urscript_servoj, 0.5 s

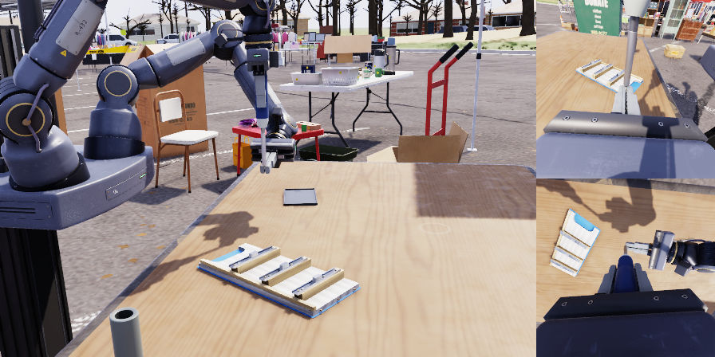R joints -41 49 -5 65 -13 77 32, 492 83 1079, 2 -1 -100, -16 99 -1, 30. L joints 27 59 13 89 46 64 38, 492 92 915, -1 -97 -25, -100 1 0, 1. Torso joints 552. Base. Camera 775 -1106 1231, -22 94 -27, 98 22 -4
servoj([-0.7146, 0.8607, -0.0870, 1.1404, -0.2342, 1.3421, 0.5632]) # right
rq_move(184) # right
servoj([0.4774, 1.0352, 0.2267, 1.5562, 0.7997, 1.1147, 0.6704]) # left
rq_move(252) # left
set_torso([0.552])
set_base([0.000, 0.000, 0.0000])

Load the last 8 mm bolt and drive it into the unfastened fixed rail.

servoj([-0.6721, 0.8638, -0.0023, 1.1358, -0.2949, 1.3540, 0.2004]) # right
rq_move(255) # right
servoj([0.4787, 1.0361, 0.2279, 1.5555, 0.8005, 1.1176, 0.6697]) # left
rq_move(248) # left
set_base([0.000, 0.000, -0.0002])
